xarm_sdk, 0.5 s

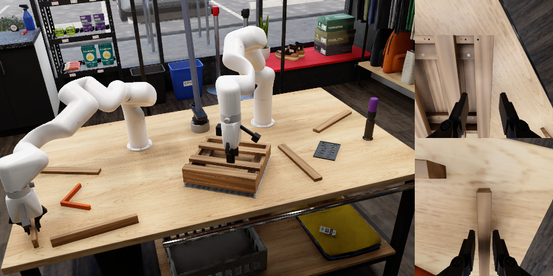R 578 -766 46, 1 0 -100, 18 -98 0, 26. L 576 -7 180, 0 1 -100, 83 -56 0, 45. Camera 1753 -376 946, -85 20 -49, 26 96 -6
right.set_servo_cartesian([577.6, -766.0, 45.6, -179.9, -0.4, 10.4])
right.set_gripper_position(244)
left.set_servo_cartesian([576.1, -6.8, 180.4, -179.9, -0.7, 55.7])
left.set_gripper_position(432)

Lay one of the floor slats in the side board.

right.set_servo_cartesian([577.8, -765.7, 45.6, -179.9, -0.4, 10.5])
right.set_gripper_position(0)
left.set_servo_cartesian([576.0, -6.9, 180.4, -179.9, -0.7, 55.7])
